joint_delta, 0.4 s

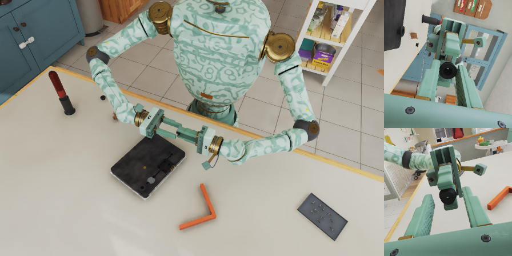R joints 72 46 -86 103 -15 38 -124, 470 -11 910, 0 100 0, 100 0 0, 41. L joints 53 42 -61 103 -48 44 -10, 470 10 910, 0 -100 0, 0 0 100, 24. Torso joints 230. Base. Camera 1014 247 1671, -59 -21 -78, -39 92 4

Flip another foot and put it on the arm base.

R498510502503498508498500 L500500500500500500500497
